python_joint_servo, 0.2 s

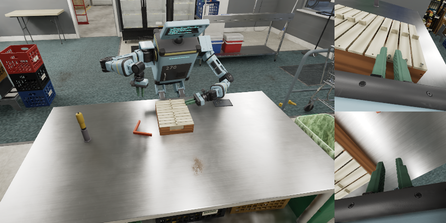R joints 114 76 -74 123 -86 99 -104, 409 -369 939, 1 -1 -100, -49 -87 1, 22. L joints 72 32 -61 97 -59 41 -73, 475 -33 849, -4 -98 -18, -100 4 0, 14. Torso joints 368. Base. Camera 1619 -505 1681, -77 21 -60, 27 96 0
right.servo_j([1.994, 1.327, -1.299, 2.142, -1.499, 1.736, -1.816])
right.gripper.move(0.022)
left.servo_j([1.250, 0.553, -1.061, 1.693, -1.033, 0.716, -1.271])
left.gripper.move(0.014)
torso.move(0.368)
base.move(0.000, 0.000, 0.000)

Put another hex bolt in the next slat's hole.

left.servo_j([1.259, 0.580, -1.050, 1.718, -1.025, 0.723, -1.254])
